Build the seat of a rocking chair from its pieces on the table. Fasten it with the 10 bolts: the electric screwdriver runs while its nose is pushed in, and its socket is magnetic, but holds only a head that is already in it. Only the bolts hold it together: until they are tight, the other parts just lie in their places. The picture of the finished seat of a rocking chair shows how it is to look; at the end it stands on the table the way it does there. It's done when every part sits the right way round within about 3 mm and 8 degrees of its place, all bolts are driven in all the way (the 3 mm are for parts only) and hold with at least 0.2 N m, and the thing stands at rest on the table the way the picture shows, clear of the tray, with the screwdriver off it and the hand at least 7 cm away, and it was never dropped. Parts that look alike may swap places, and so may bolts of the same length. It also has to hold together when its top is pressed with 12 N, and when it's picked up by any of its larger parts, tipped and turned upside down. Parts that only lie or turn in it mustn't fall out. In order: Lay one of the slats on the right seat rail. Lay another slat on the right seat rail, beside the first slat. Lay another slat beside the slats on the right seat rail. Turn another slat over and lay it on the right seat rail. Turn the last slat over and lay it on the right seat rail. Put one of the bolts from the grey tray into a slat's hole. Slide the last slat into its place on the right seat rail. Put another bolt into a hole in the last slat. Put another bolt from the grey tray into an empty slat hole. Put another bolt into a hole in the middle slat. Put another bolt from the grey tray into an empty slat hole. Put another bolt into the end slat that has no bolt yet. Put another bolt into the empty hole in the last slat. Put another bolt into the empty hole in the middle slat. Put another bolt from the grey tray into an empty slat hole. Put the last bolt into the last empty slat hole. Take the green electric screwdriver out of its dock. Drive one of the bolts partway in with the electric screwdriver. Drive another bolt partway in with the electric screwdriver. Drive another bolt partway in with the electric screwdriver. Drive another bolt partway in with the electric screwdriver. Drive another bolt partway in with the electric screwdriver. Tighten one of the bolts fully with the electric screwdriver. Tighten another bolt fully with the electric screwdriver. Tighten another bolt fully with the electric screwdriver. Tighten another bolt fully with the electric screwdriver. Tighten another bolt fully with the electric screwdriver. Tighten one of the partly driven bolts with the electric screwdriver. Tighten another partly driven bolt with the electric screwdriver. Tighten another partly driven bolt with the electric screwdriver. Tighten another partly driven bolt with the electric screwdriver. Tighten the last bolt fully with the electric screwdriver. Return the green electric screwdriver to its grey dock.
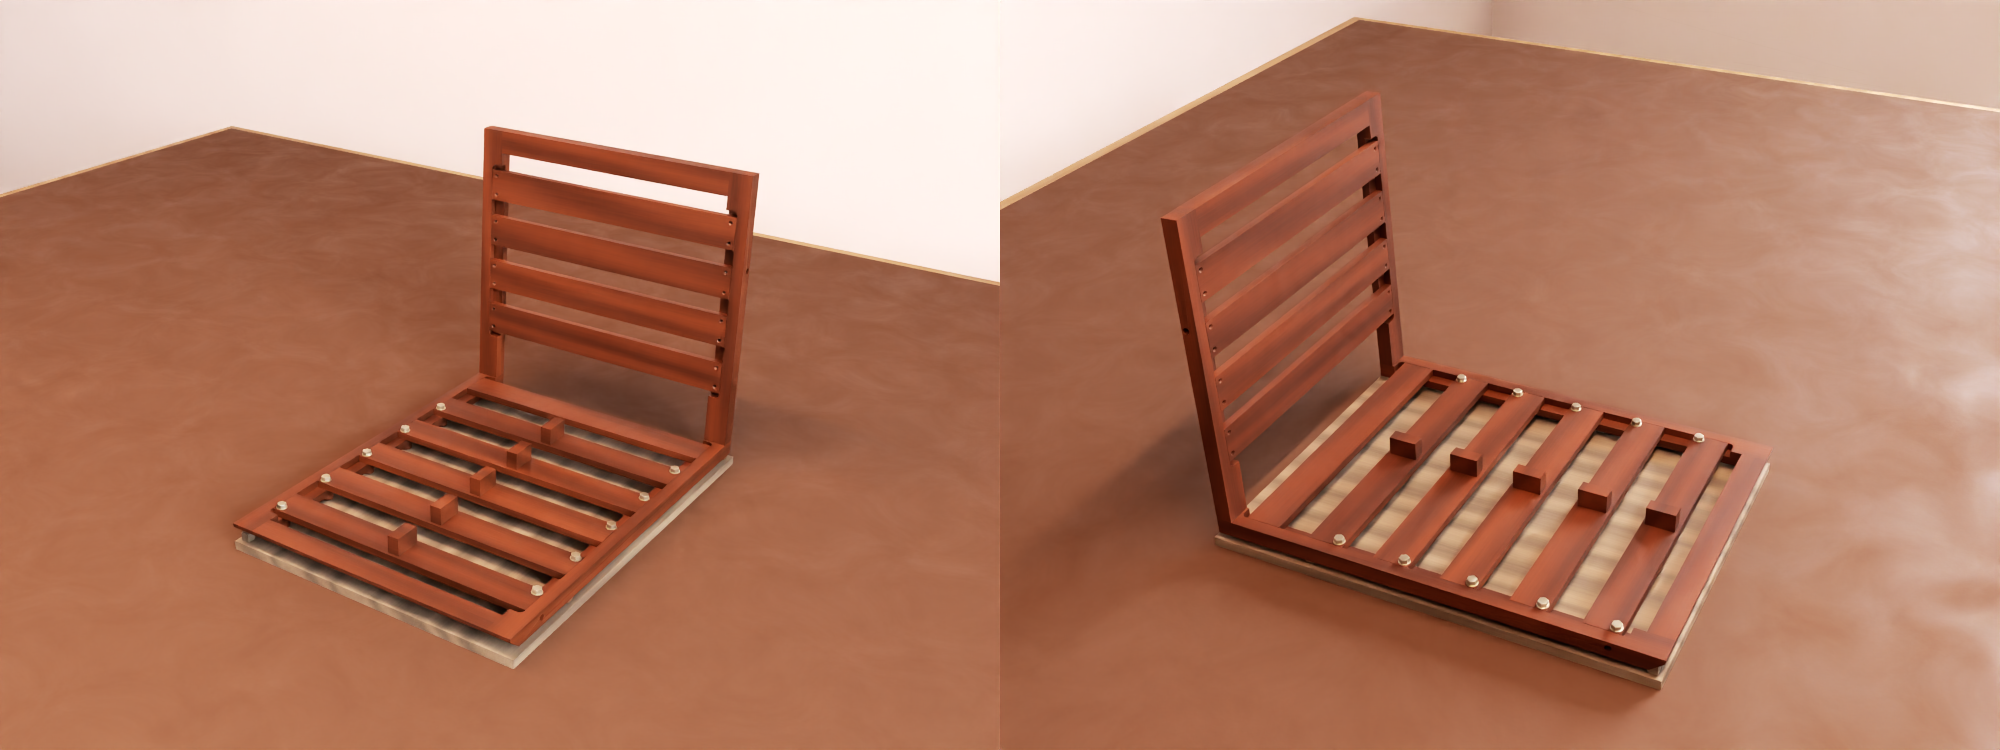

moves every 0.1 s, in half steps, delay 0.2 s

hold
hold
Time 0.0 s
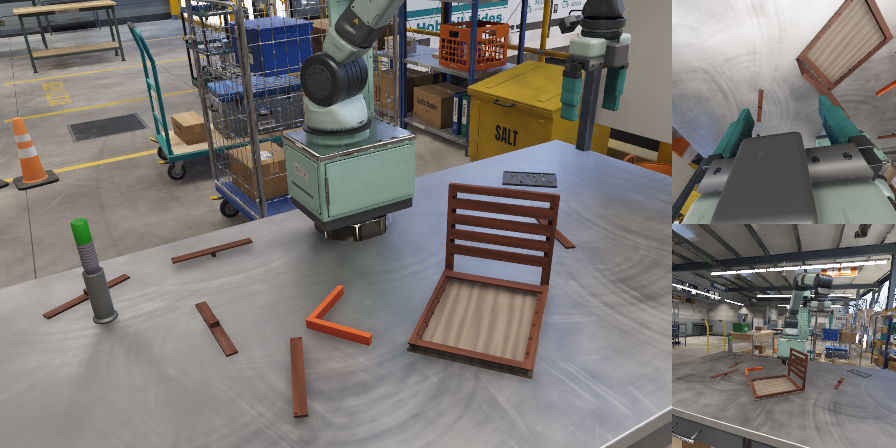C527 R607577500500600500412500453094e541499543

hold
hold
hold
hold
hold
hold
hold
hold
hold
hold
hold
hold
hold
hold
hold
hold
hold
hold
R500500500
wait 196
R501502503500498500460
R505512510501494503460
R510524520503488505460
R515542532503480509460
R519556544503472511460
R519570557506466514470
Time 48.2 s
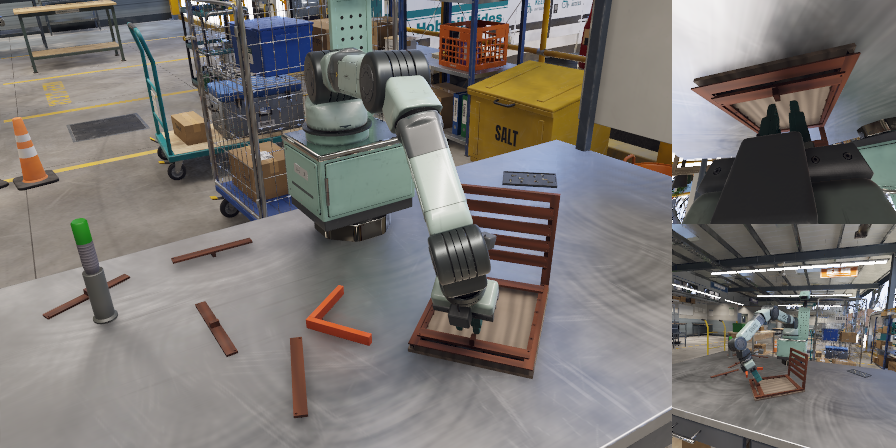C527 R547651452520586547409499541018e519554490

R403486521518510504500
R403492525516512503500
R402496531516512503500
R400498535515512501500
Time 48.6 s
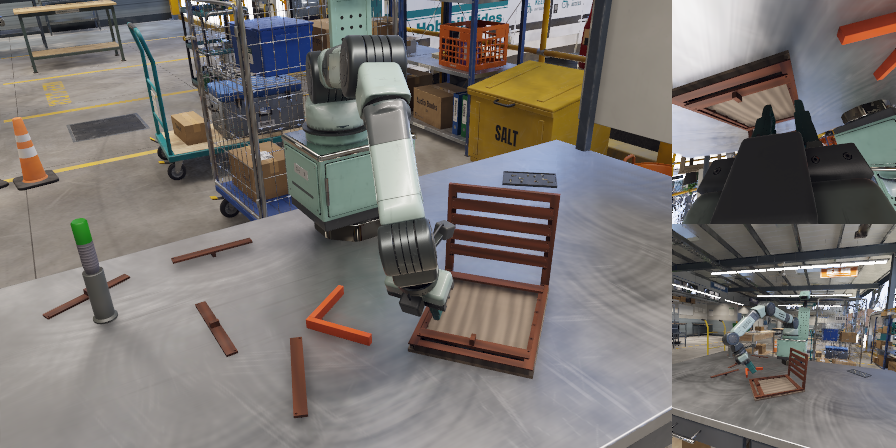C527 R527646456521581554412491547030e509549489

R397498538515514499500
R398498536513514500500
R402500529509516499500
R403502527505516497500
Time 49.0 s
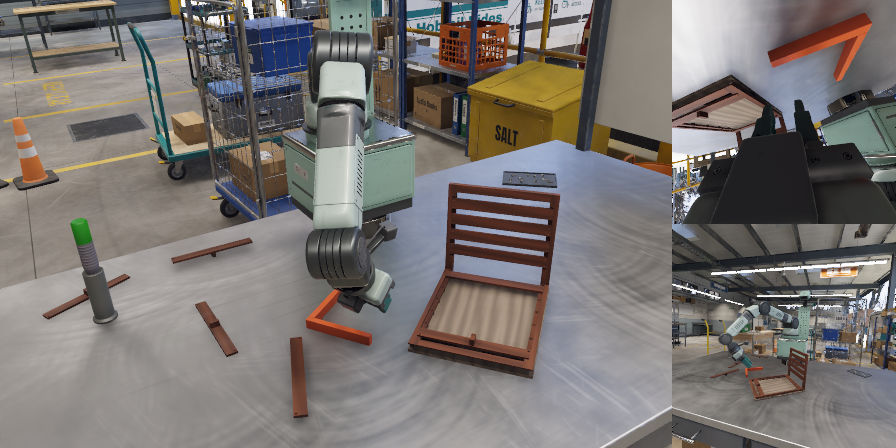C527 R505645463527575561417485554030e497547488

R403502527501518498500
R400502524496518499500
R396500517494520500500
R397502513489520501500
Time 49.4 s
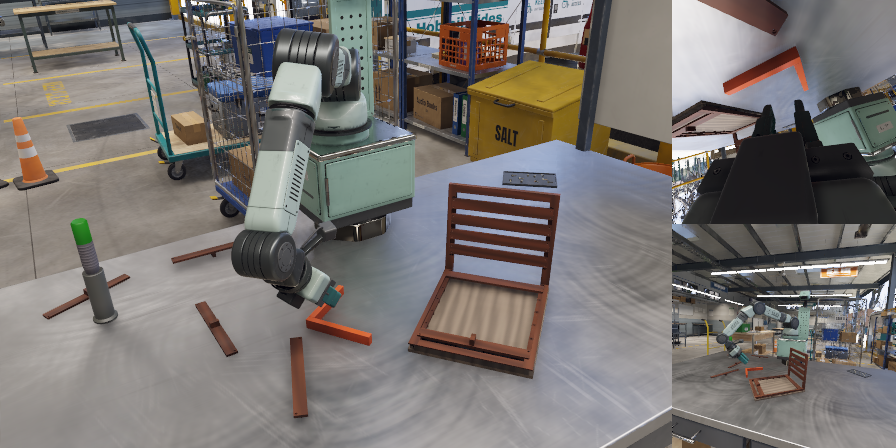C527 R484645469535572560425484564030e482545489

R400504512486520504500
R397506513484520505500
R399508513481520506500
R405510513483520507500
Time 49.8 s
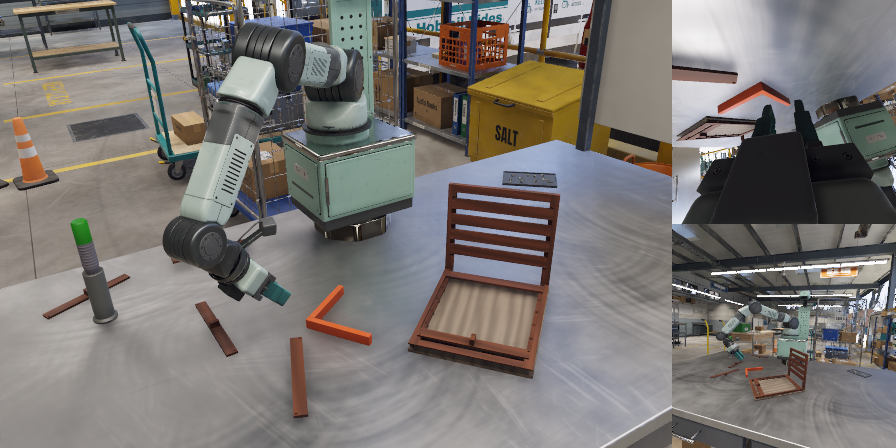C527 R461646473543576548435489575030e467543493

R418514513485516508500
R431522513487512506500
R449526509490510505500
R469526505494506504500
